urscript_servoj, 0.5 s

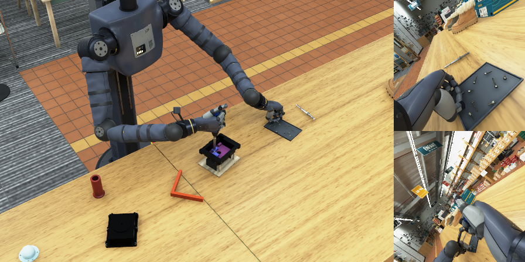R joints 25 22 -24 92 110 -34 17, 585 -33 267, -8 99 10, 99 7 10, 0, tips 70 92 80, 21 38 76, 5 31 68, -11 30 67, -28 41 75. L joints 44 23 -52 66 1 -89 109, 651 308 -1, 21 8 -98, -27 -95 -13, 0, tips 18 -39 105, 19 -52 107, 7 -44 65, -10 -41 58, -21 -41 53. Torso joints 680. Base. Camera 1418 -1171 1415, -48 56 -67, 76 65 -1
servoj([0.4423, 0.3904, -0.4116, 1.6122, 1.9144, -0.5945, 0.2990]) # right
rq_move(255) # right
set_thumb([0.070, 0.092, 0.080]) # right
set_index([0.021, 0.038, 0.076]) # right
set_middle([0.005, 0.031, 0.068]) # right
set_ring([-0.011, 0.030, 0.067]) # right
set_little([-0.028, 0.041, 0.075]) # right
servoj([0.7743, 0.4092, -0.9060, 1.1606, 0.0205, -1.5561, 1.9039]) # left
rq_move(255) # left
set_thumb([0.018, -0.039, 0.105]) # left
set_index([0.019, -0.052, 0.107]) # left
set_middle([0.007, -0.044, 0.065]) # left
set_ring([-0.010, -0.041, 0.058]) # left
set_little([-0.021, -0.041, 0.053]) # left
set_torso([0.680])
set_base([0.000, 0.000, 0.0000])

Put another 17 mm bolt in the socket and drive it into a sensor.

servoj([0.4461, 0.3938, -0.4164, 1.6137, 1.9087, -0.5922, 0.3053]) # right
set_thumb([0.064, 0.095, 0.079]) # right
set_index([0.021, 0.038, 0.071]) # right
set_middle([0.006, 0.033, 0.062]) # right
set_ring([-0.011, 0.032, 0.062]) # right
set_little([-0.028, 0.041, 0.072]) # right
servoj([0.7717, 0.4089, -0.9075, 1.1556, 0.0205, -1.5526, 1.9046]) # left
set_thumb([0.018, -0.044, 0.103]) # left
set_index([0.020, -0.048, 0.104]) # left
set_middle([0.007, -0.045, 0.063]) # left
set_ring([-0.010, -0.043, 0.056]) # left
set_little([-0.021, -0.042, 0.051]) # left
set_base([0.000, 0.000, 0.0002])
